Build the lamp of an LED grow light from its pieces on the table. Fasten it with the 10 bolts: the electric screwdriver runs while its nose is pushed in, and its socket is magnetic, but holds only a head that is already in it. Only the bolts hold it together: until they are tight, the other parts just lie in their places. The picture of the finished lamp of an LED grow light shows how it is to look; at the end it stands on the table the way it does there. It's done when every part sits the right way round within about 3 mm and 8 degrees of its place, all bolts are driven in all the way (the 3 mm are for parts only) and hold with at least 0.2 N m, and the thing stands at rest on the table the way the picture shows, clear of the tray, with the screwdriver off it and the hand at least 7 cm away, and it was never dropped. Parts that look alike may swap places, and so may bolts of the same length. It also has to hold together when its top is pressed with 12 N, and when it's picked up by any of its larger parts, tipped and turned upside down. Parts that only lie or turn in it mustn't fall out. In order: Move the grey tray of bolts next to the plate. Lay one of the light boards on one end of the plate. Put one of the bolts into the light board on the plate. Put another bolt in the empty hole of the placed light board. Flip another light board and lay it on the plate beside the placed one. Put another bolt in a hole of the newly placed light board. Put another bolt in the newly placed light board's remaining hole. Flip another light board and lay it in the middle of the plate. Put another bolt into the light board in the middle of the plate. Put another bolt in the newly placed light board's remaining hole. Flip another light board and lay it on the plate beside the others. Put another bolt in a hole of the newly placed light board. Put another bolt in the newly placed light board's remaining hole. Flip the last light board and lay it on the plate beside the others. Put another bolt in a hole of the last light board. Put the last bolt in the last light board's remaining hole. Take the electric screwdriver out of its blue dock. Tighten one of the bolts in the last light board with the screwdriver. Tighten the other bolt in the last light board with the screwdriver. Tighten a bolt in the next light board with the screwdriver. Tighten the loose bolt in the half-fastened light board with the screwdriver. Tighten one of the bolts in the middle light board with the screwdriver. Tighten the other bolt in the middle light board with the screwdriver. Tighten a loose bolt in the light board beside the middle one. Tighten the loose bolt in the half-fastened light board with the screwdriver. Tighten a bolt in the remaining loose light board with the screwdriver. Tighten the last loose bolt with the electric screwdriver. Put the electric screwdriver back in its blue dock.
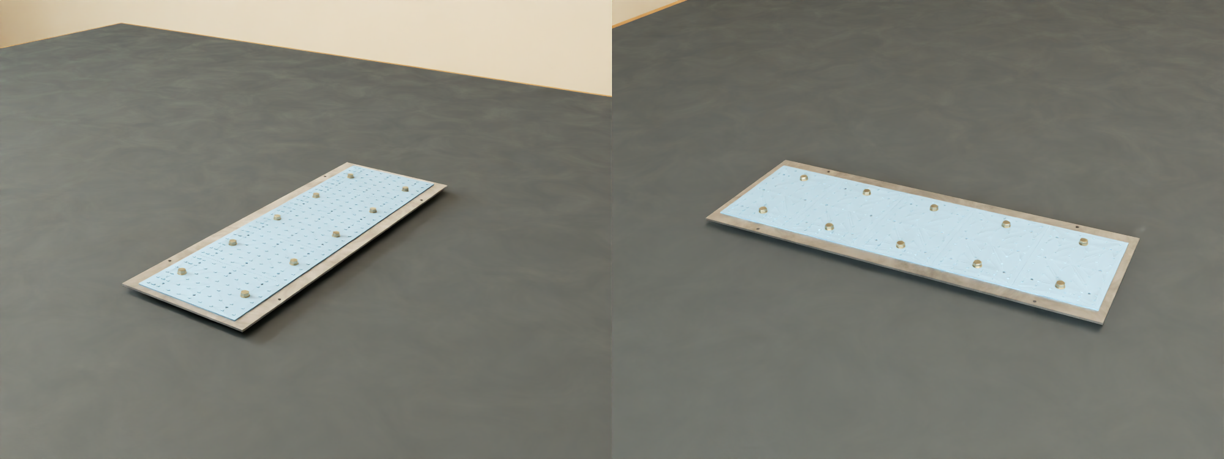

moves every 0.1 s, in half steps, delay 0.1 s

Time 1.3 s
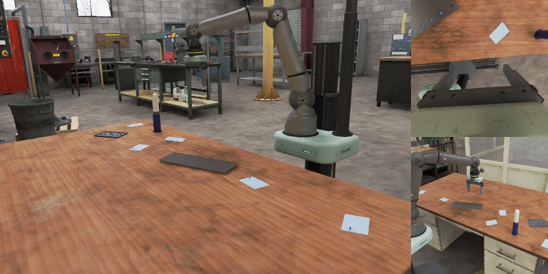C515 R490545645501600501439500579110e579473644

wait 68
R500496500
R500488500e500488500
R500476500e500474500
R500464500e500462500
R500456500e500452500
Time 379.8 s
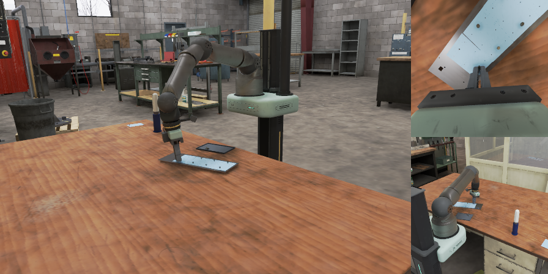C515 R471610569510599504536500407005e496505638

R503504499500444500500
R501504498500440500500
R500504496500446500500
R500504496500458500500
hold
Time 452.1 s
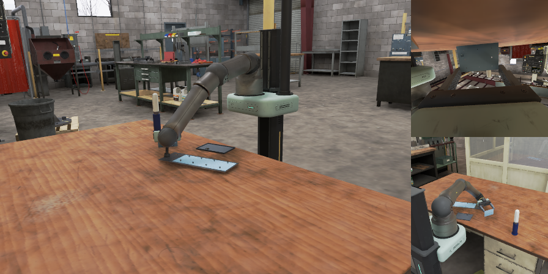C515 R454597629488520597401501487089e512532624

R503506484487500499500
R503508484481500498500
R503508484477500497500
R502510486474500495500
R502510486467500495500
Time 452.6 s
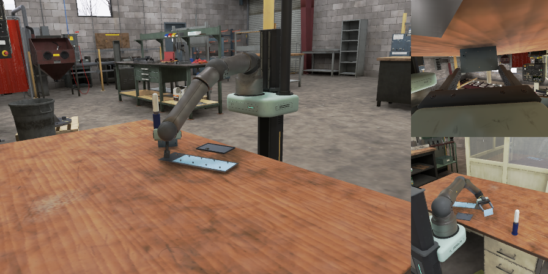C515 R455599625488537592401501487089e512524624

R502512486465502496500e501436503
R501512487463502495500
R502516486463500495500
R503516488463500495500
R502516490463500495500
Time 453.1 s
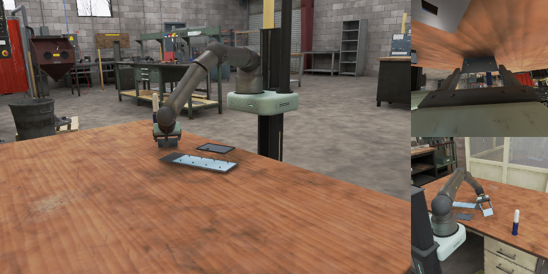C515 R455602621490566574401501486089e512506626

R504516491463502495500
R503516493461500494500
R501516492459500495500
R500516496459500495500
R500516496459500495500
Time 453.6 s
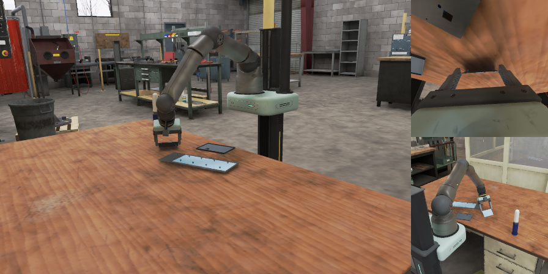C515 R456607618494589545401500486089e507490634

R500514496457500494500
R502514496455500494500
R502514496455500494500e456468572
R499510497457500493500
R500504500474500495500
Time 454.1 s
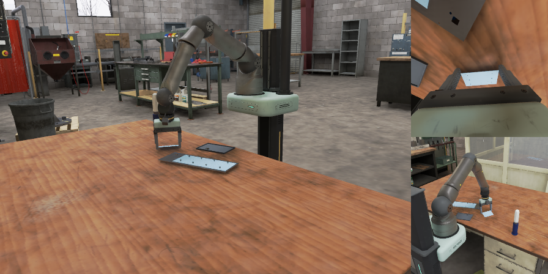C515 R457611617500600506401501486089e496480652

hold
R501502498
hold
hold
hold
R500502500499500502500
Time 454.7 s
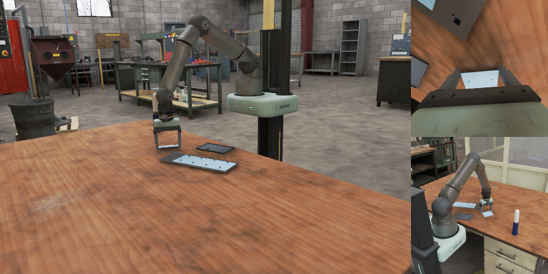C515 R457611617501600502401501486089e495479654

hold
hold
R500498500
R500492500
R499482497
R500472496500498500500
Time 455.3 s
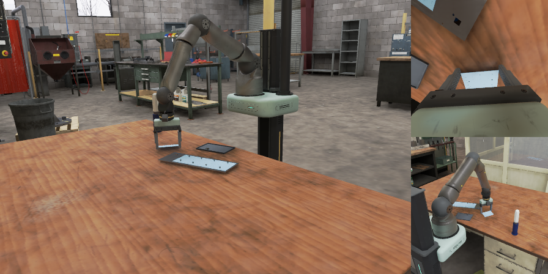C515 R457610617500600502401500486089e495477654

R502464486500490500500
R507462473500482500500
R515466454500470500500
R525470437500458500500
R532478425500448500500
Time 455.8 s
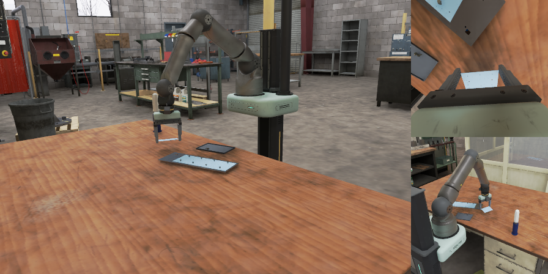C515 R459600609500600502405500468089e499474654

R534488421500442500500
R534498416500442500500
R532504416497444501500
R529512428497452501500
R524516445497464501500
